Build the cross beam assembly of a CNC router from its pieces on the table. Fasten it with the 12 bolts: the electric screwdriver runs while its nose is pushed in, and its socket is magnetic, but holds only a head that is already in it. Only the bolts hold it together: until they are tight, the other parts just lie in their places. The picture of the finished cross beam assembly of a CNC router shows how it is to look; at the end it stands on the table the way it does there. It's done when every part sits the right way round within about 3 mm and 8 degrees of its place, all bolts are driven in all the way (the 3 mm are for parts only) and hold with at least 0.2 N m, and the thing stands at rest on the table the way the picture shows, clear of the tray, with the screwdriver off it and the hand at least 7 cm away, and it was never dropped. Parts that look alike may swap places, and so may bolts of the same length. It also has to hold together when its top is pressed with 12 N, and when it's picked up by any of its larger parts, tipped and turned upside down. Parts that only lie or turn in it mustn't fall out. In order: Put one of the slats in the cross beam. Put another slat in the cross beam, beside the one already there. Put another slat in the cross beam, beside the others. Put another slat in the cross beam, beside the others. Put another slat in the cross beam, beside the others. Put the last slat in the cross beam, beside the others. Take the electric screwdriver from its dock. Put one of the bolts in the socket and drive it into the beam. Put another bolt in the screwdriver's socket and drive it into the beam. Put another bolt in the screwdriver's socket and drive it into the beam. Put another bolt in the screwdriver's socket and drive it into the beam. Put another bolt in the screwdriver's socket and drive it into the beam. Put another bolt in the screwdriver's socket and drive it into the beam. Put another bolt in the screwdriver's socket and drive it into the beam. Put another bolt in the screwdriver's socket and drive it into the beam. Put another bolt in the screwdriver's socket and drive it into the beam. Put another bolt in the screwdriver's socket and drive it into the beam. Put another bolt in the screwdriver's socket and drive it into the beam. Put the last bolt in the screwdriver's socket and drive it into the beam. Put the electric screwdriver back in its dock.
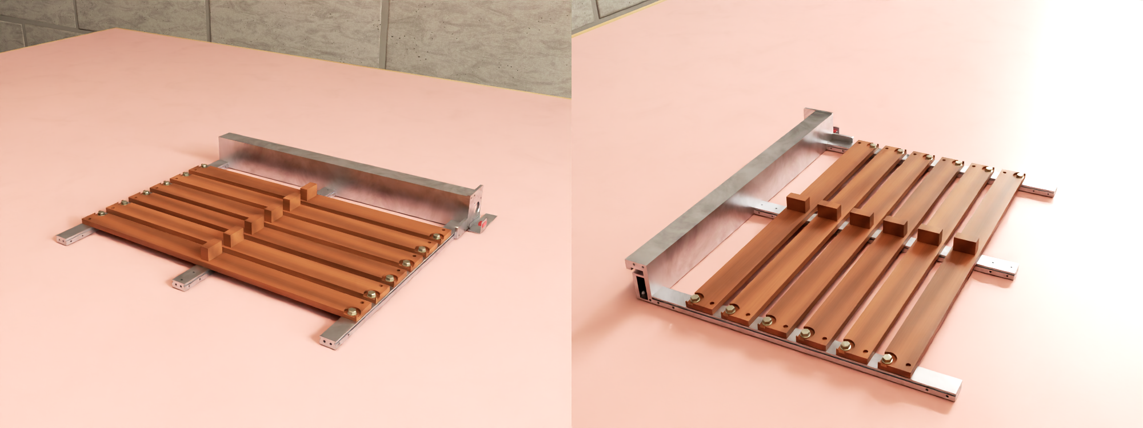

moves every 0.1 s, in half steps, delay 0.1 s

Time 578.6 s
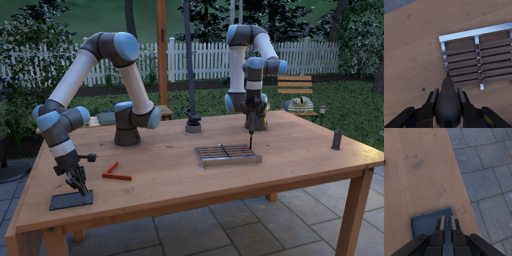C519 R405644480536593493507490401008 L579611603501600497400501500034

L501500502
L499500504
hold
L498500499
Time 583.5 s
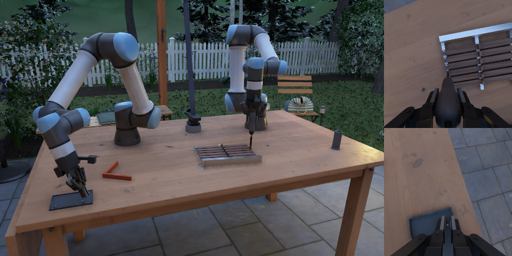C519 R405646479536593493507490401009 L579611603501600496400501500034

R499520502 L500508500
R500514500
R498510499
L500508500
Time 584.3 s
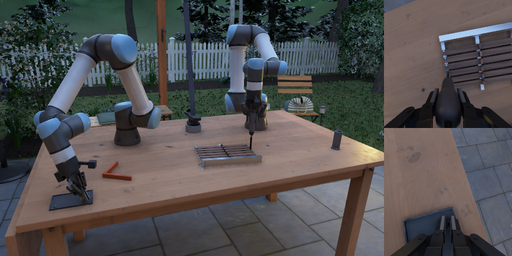C519 R405650480536593493507490401008 L579612603501600497400501500034

hold
hold
hold
hold
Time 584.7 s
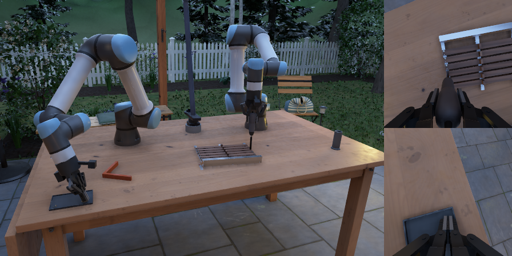C519 R405650480536593493507490401001 L579612603501600496400501500034

L500508500
hold
L499508502
L499508502
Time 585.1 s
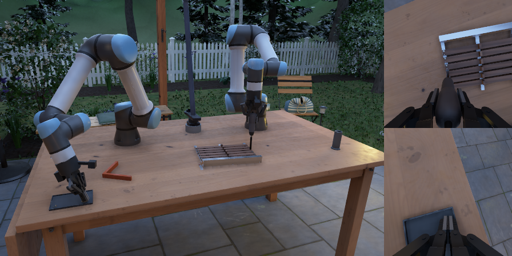C519 R405650480536593493507490401001 L579612603501600496400501500034

hold
L500508500
hold
R502500501 L500508500
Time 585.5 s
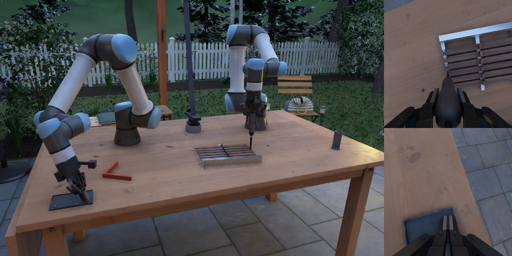C519 R405650480536593493507490401001 L579613603501600496400501500034

R502492501
R500482500 L500508500
R500480500
R501476498 L500508500
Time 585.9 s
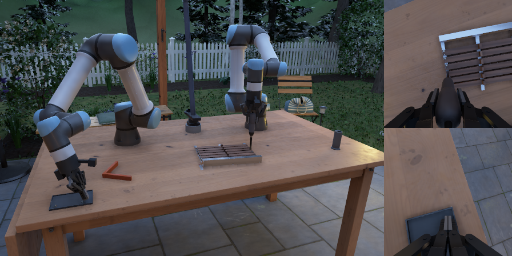C519 R405648480536593493507490401000 L579613603501600496400501500034

R500504500 L500498500
hold
hold
hold
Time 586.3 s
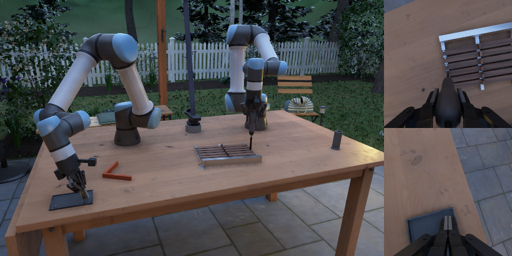C519 R405648480536593493507490401000 L579612603501600497400501500034

hold
hold
L500504500
L500506500
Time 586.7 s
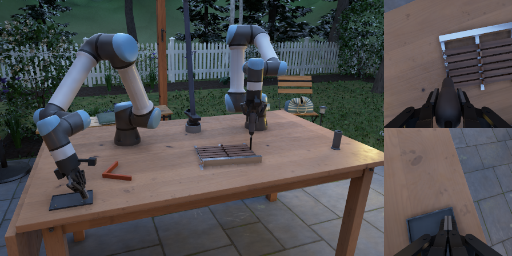C519 R405648480536593493507490401000 L579612603501600496400501500034

hold
L499506502
L499508502
hold
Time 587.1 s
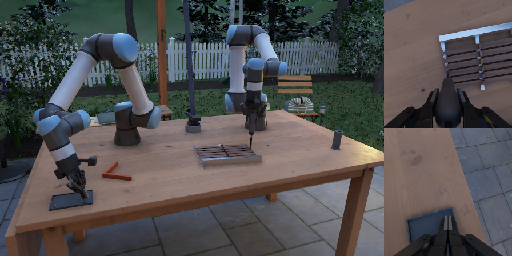C519 R405648480536593493507490401000 L579613603501600496400501500034

L500506500
L500508500
hold
L500508500
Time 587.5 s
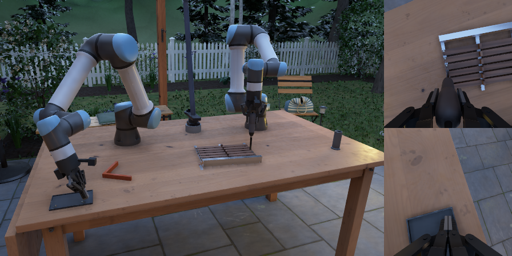C519 R405648480536593493507490401000 L579613603501600496400501500034

L500508500
hold
L500508500
hold
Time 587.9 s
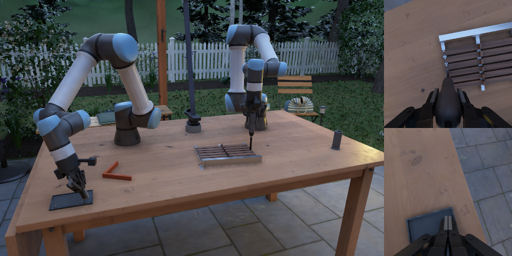C519 R405648480536593493507490401000 L579613603501600496400501500034

hold
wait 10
R500498500
R500492500
R500486500
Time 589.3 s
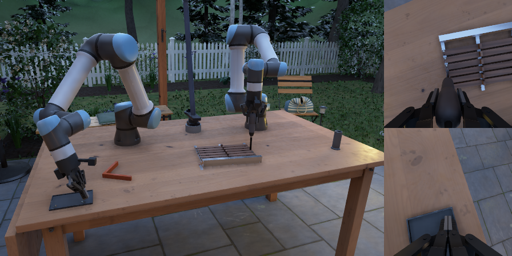C519 R405647480536593493507490401000 L579613603501600496400501500034

R500484500
R500488500
R500492500
R500498500500500500514
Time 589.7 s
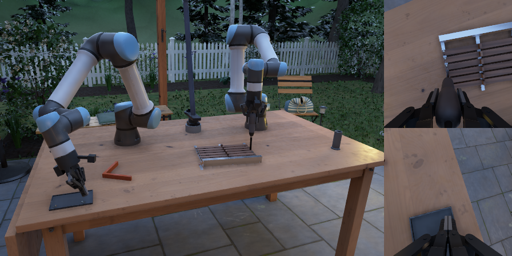C519 R405644480536593493507490401000 L579613603501600496400501500034

R500500500500500500509
hold
hold
hold
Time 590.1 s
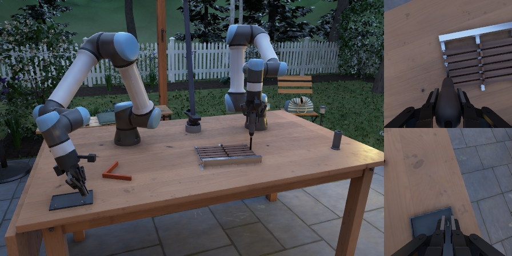C519 R405644480536593493507490401008 L579613603501600496400501500034

hold
hold
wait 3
L500506500
L499500502
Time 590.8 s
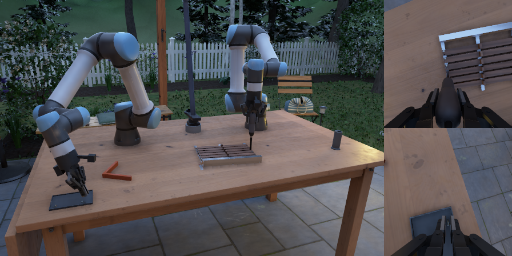C519 R405644480536593493507490401008 L579613603501600496400501500034

L499494502
L494496500499500496500
L485500500501500490500
L480500498500500485500
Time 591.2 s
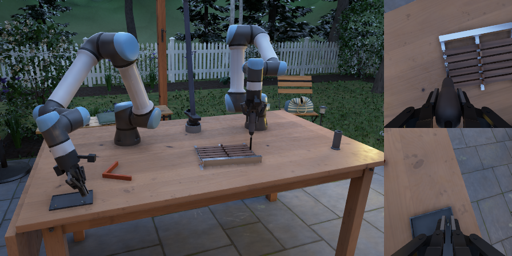C519 R405644480536593493507490401008 L578612603502600496400502500034

L477502500499500483500
L473502501500500479500
L471504500500500477500
L469504499500500477500
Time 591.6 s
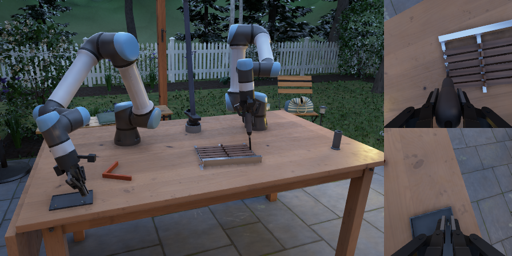C519 R405644480536593493507490401008 L573612603515599496401515500034

L471504500500502479500
L476504497499502481500
L480502496500500485500
L484498498499500487500
